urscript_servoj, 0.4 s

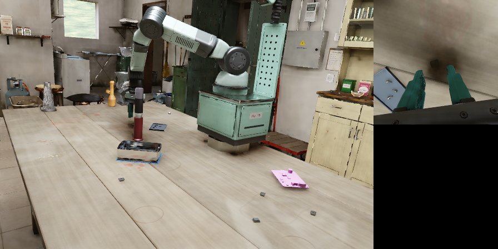R joints 28 66 -43 101 66 43 44, 258 -442 53, 0 0 -100, 48 -88 0, 39. Camera 884 850 420, -58 -77 -27, -81 58 8
servoj([0.4834, 1.1512, -0.7452, 1.7599, 1.1565, 0.7470, 0.7688])
rq_move(149)

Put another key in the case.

servoj([0.4760, 1.1626, -0.7598, 1.7598, 1.1769, 0.7579, 0.8883])
rq_move(141)
